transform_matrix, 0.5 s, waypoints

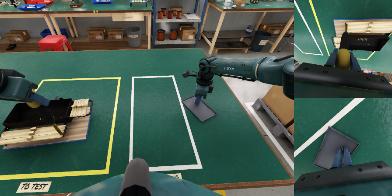R 588 -285 15, -1 -3 -100, 92 -38 0, 7. L 421 305 225, 43 -8 -90, 18 98 0, 35. Base. Camera 110 -4 532, 70 -4 -71, -6 -100 0
right matrix: 0.384 0.923 -0.013 0.588 0.923 -0.384 -0.027 -0.285 -0.030 -0.002 -1.000 0.015; gripper: 0.007
left matrix: -0.884 0.176 0.433 0.421 0.157 0.984 -0.081 0.305 -0.441 -0.004 -0.898 0.225; gripper: 0.035
base: 0.000 0.000 0.000

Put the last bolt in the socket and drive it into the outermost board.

right matrix: 0.396 0.918 -0.014 0.588 0.918 -0.396 -0.027 -0.285 -0.030 -0.002 -1.000 0.013; gripper: 0.000
left matrix: -0.885 0.177 0.431 0.421 0.158 0.984 -0.080 0.305 -0.438 -0.003 -0.899 0.226; gripper: 0.000
